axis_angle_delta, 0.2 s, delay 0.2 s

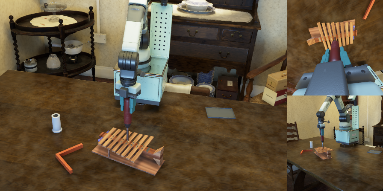R 443 37 242, 0 0 -100, -25 -97 0, 32. Camera 1684 339 1072, -84 -16 -51, -21 98 4

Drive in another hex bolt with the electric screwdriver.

position: -0.4 0.0 0.0; gripper: 0.0
